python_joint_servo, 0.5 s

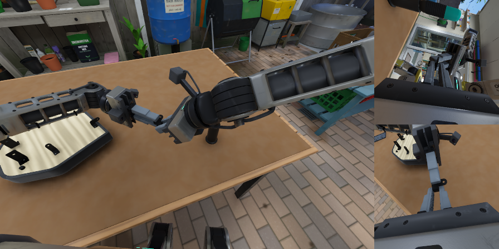R joints 102 25 -110 125 -128 34 53, 357 86 183, 25 69 -68, 94 -35 -1, 15. L joints 58 56 -78 93 -18 73 -13, 371 111 191, -34 -94 -6, -2 -6 100, 12. Torso joints 373. Base. Head 4 50. Camera 117 5 482, 64 4 -77, 7 -100 0
right.servo_j([1.773, 0.433, -1.922, 2.178, -2.231, 0.595, 0.931])
right.gripper.move(0.015)
left.servo_j([1.019, 0.978, -1.353, 1.619, -0.307, 1.274, -0.219])
left.gripper.move(0.012)
torso.move(0.373)
base.move(0.000, 0.000, 0.000)
head.move(0.069, 0.873)

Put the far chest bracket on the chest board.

right.gripper.move(0.000)
left.servo_j([1.018, 0.983, -1.352, 1.624, -0.307, 1.268, -0.218])
left.gripper.move(0.000)
head.move(0.067, 0.873)
